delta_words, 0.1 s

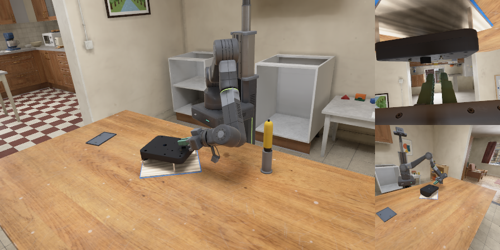R -61 505 986, -76 34 55, -59 0 -81, 11. Base. Camera 630, -3 40 92, 100 8 0

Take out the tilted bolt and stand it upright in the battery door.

R right 14 up 4 away 25 tipnear 1 ccw 6 tipright 2
